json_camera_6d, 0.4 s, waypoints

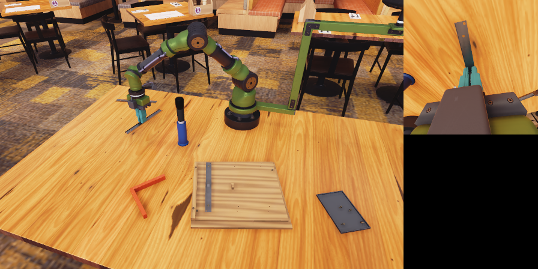R -272 -70 1200, 2 80 60, -83 -32 46, 7. Camera 720, -2 -80 -60
{"arm": {"position": [-0.272, -0.070, 1.200], "rotation": [-0.559, 0.509, -0.654, -0.829, -0.321, 0.458], "gripper": 0.007}}

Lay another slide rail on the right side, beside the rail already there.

{"arm": {"position": [-0.237, -0.038, 1.140], "rotation": [-0.078, 0.606, -0.792, -0.997, -0.024, 0.079], "gripper": 0.000}}
